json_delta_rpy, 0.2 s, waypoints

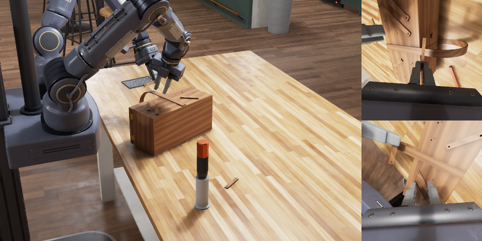R 418 3 977, -18 33 -93, 73 -59 -35, 23. L 437 124 965, 21 -45 -87, -23 84 -49, 5. Base. Camera -92 -1621 1673, 30 85 -44, 94 -34 -1

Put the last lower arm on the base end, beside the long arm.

{"right": {"position": {"x": 16.8, "y": 9.9, "z": 15.0}, "rotation": {"roll": 7.3, "pitch": 11.0, "yaw": -11.4}}, "left": {"position": {"x": 14.6, "y": -33.7, "z": -0.4}, "rotation": {"roll": -11.5, "pitch": -0.9, "yaw": 5.1}, "grip": 0.00}, "base": {"forward": -0.1, "left": 0.2, "turn_left": 0.0}}
